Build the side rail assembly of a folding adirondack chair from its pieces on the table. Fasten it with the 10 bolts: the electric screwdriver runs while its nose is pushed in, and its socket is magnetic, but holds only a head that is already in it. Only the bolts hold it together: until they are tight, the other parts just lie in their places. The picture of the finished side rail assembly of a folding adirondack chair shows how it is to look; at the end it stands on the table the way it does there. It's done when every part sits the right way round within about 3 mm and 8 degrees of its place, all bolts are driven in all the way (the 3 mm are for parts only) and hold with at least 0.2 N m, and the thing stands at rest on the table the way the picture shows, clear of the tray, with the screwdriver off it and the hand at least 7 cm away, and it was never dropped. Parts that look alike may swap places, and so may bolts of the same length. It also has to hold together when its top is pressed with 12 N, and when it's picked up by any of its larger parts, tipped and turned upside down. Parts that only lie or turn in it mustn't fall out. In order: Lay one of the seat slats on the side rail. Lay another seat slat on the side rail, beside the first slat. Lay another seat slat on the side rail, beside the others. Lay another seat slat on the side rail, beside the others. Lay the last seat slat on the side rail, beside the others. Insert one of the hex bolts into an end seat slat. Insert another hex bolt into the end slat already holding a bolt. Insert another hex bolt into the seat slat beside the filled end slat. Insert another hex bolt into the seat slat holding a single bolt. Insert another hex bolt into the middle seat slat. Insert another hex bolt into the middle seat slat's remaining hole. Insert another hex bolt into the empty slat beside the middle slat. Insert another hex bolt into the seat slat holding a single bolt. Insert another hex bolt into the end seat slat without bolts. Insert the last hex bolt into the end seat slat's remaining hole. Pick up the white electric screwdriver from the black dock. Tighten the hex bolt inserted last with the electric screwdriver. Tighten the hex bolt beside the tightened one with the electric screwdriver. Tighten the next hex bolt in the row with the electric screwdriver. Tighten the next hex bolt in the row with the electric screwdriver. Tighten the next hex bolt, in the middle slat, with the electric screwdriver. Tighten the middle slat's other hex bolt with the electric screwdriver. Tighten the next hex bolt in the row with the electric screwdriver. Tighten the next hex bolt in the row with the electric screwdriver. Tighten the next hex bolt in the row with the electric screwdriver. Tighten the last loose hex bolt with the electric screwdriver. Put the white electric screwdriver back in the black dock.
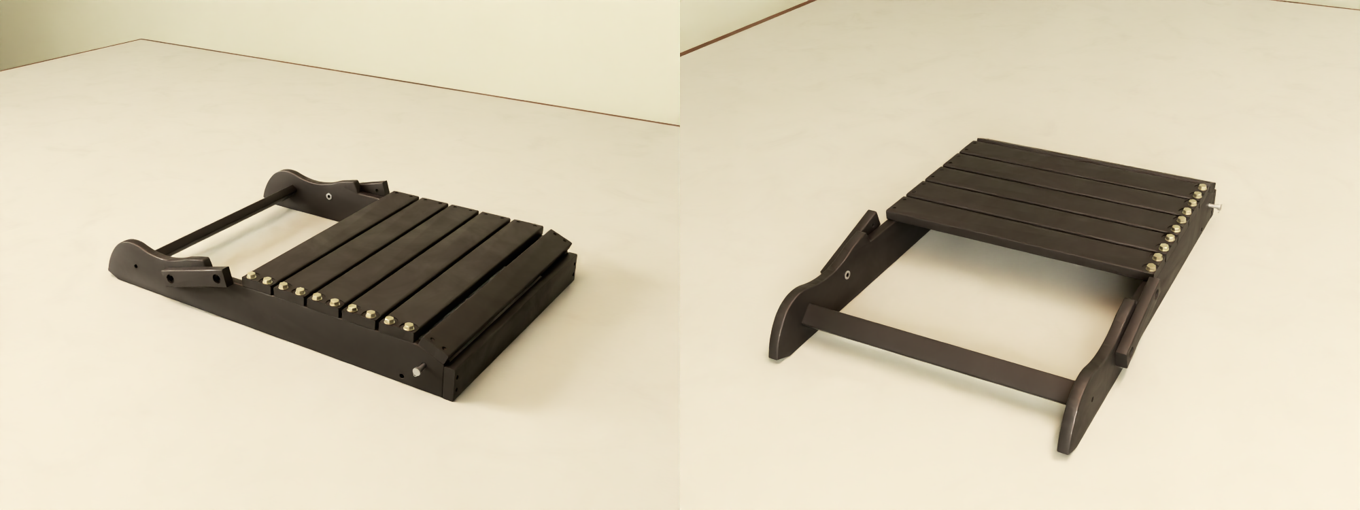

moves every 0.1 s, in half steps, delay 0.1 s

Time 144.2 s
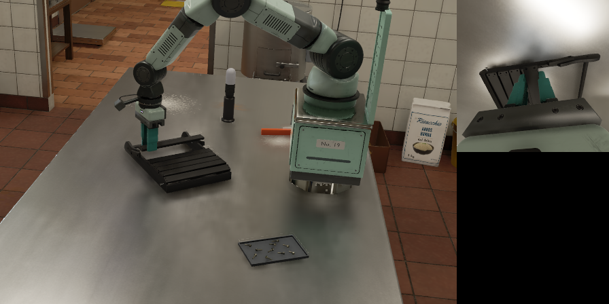C525 R456705678500600499449501586026e508585660

R506532543503516501500
R501522522502508499500
R499510507
hold
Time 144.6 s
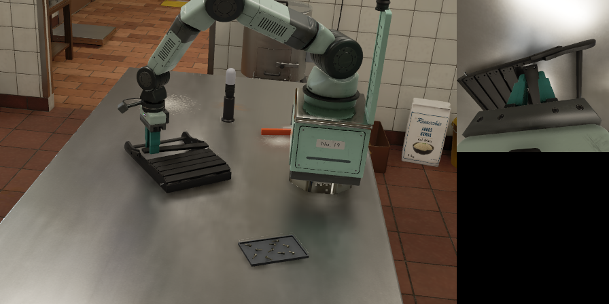C525 R457711686500600500457500591025e504589665

hold
R500500500
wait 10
R500502500
R497504499
R497508499498500501500
R497512499
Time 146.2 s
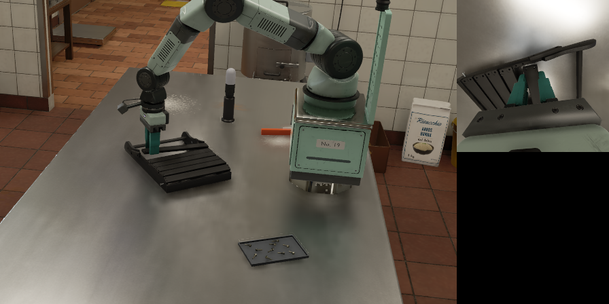C525 R457712686500600500457500590025e504590666

R497512499
R497510499
R497508499
R497506499
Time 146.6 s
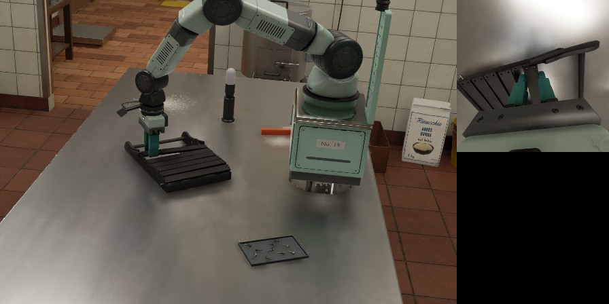C525 R456714686500600500457500590026e503592666

R497504499
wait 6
R499502498
R497502499500500500500
hold
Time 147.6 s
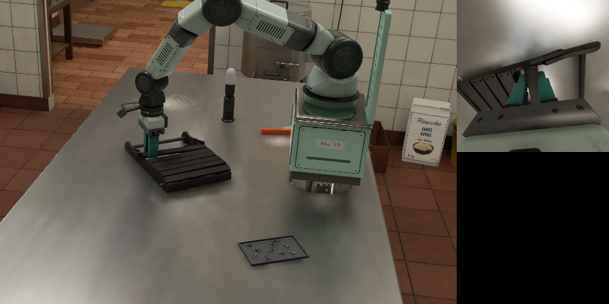C525 R456714686500600500457500590026e503592666

R499502498500500500514
R500502500500500500505
hold
hold
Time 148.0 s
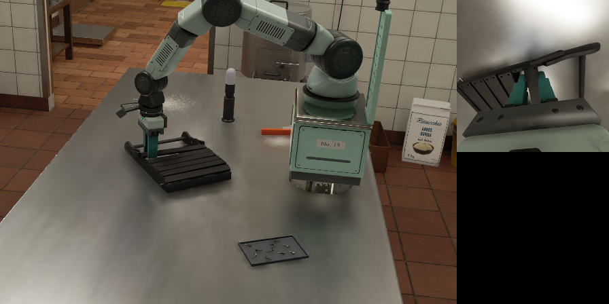C525 R456714686500600500457500590028e503592666

hold
hold
R500498500500500500492
R502498499497500499500
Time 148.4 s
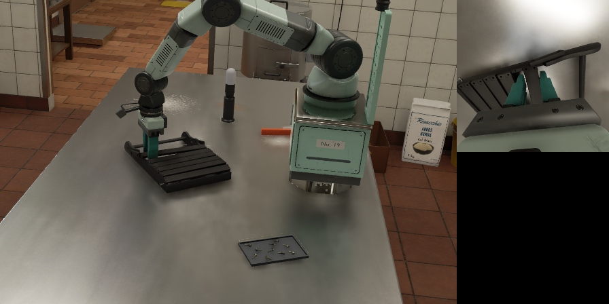C525 R456715686500600500457500590031e503592666

R501498497494500497492
R501496497487500494500
R500494496481498490505
R499494498475498489500
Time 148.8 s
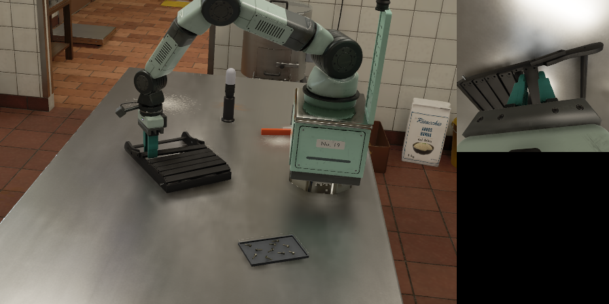C525 R456714685502600495457505590026e502592669

R498494497474498487500
R502496495477498488500
R503498494483496491500
R505498493490494494500
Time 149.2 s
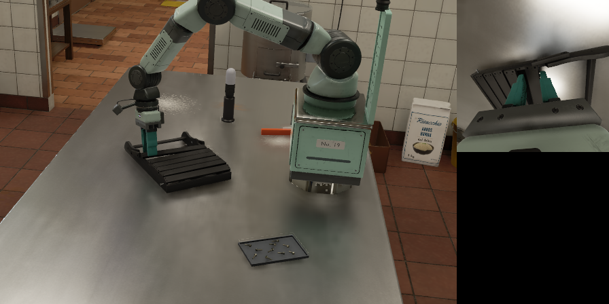C525 R456713685510597478457524587031e500594678

R506498490496492498500
R506500490499492498500
R507500489500492500500
R506500490500494500500
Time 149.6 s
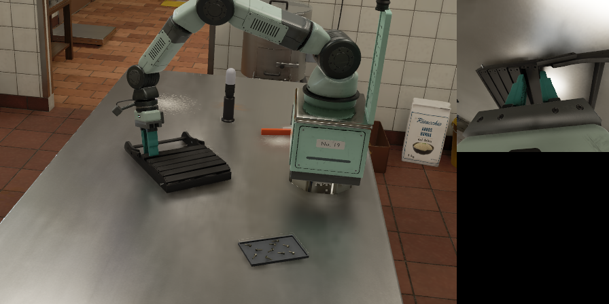C525 R457713683514596475454529584031e499595680

R504500491500496500500
R502500495500496500500
hold
R500500500
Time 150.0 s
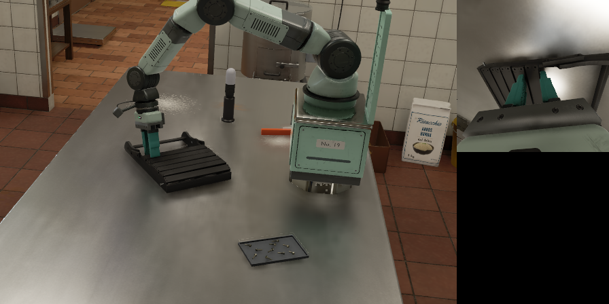C525 R458713681515596475450529582031e499595679

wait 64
R500498500
R500494500
R501480493500494500500
R502466483497486499500
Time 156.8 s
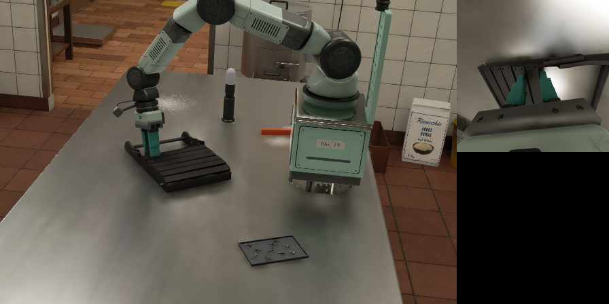C525 R458711681515596475449529581031e500594678

R504454466496470498500
R507448448495454496492
R514446423493434495500
R521454412492422493500
